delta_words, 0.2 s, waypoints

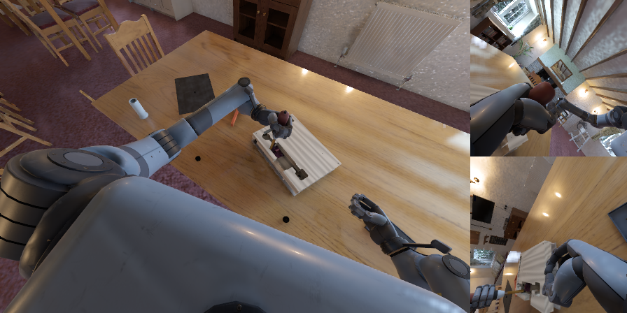R 378 527 122, -74 -1 67, 55 57 62, 0, tips 18 39 107, 24 50 109, 6 43 72, -13 41 64. L 158 425 289, 7 -4 -100, -100 3 -7, 0, tips 38 -59 105, 24 -37 71, 6 -35 70, -12 -32 65. Base. Head 21 62. Camera 648, 0 88 47, 100 0 0

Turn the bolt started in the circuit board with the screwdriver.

R right 0t500500500i500500500m500500499r500500500 L right 1 down 4 away 2 tipaway 0t498495497i500493485m501490488r500489487 B500500500
